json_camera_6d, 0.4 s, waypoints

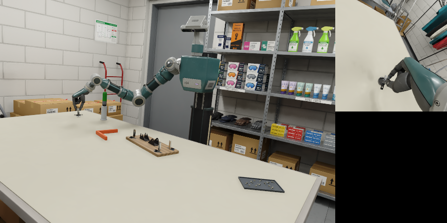R -580 -19 1662, -9 98 18, -97 -5 -23, 0, tips 16 36 124, 16 55 125, 7 45 65, -10 42 58, -22 41 52. Base. Camera 420, 9 -98 -18
{"arm": {"position": [-0.580, -0.019, 1.662], "rotation": [0.215, 0.195, -0.957, -0.973, -0.046, -0.228], "gripper": 0.000, "thumb": [0.016, 0.036, 0.124], "index": [0.016, 0.055, 0.125], "middle": [0.007, 0.045, 0.065], "ring": [-0.010, 0.042, 0.058], "little": [-0.022, 0.041, 0.052]}, "base": [0.000, 0.000, 0.000]}

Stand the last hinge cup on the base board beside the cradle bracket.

{"arm": {"position": [-0.534, -0.041, 1.636], "rotation": [0.398, 0.190, -0.897, -0.913, -0.007, -0.407], "gripper": 0.000, "thumb": [0.016, 0.043, 0.122], "index": [0.017, 0.049, 0.123], "middle": [0.007, 0.044, 0.065], "ring": [-0.011, 0.042, 0.058], "little": [-0.021, 0.041, 0.052]}, "base": [0.000, 0.000, 0.000]}
